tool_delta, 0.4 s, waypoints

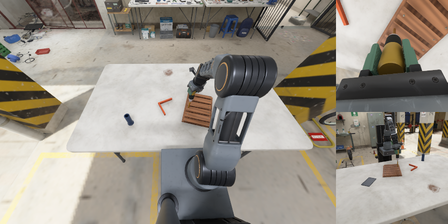R 166 551 533, -13 97 23, 87 0 50, 37. Base. Camera 773, 0 83 55, 100 0 0

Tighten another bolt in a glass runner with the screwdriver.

R499501501500500500490
